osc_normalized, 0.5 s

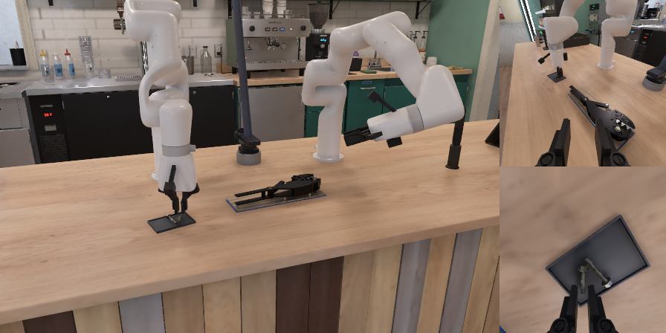R 422 -343 805, 1 -1 -100, -37 -93 0, 12. L 530 138 983, -46 -82 -35, -87 50 -1, 30. Camera 1464 -474 1268, -90 29 -32, 31 95 -1

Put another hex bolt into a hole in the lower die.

[-0.014, -0.004, -0.079, 0.000, 0.000, 0.000, 0.73, 0.000, 0.000, 0.000, 0.000, 0.000, 0.000, 0.32]
